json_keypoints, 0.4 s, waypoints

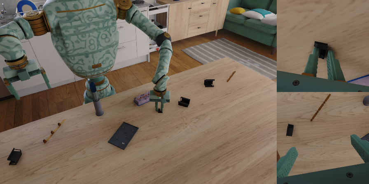R 425 -324 1077, 0 0 -100, -12 99 0, 110. L 504 240 773, 0 -1 -100, -54 -84 1, 18. Base. Camera 1148 -169 1517, -71 31 -63, 44 90 -5
{"right": {"points": [424.7, -324.2, 1197.5, 432.7, -388.2, 1077.2, 416.9, -259.1, 1077.8]}, "left": {"points": [504.5, 240.5, 893.1, 493.9, 223.6, 773.3, 514.6, 255.5, 773.0]}, "base": [0.0, 0.0, 0.000]}

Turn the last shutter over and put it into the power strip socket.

{"right": {"points": [424.6, -324.1, 1197.5, 432.6, -388.1, 1077.2, 416.8, -259.1, 1077.8]}, "left": {"points": [504.6, 240.5, 893.5, 495.8, 226.5, 773.6, 512.9, 252.9, 773.4]}}
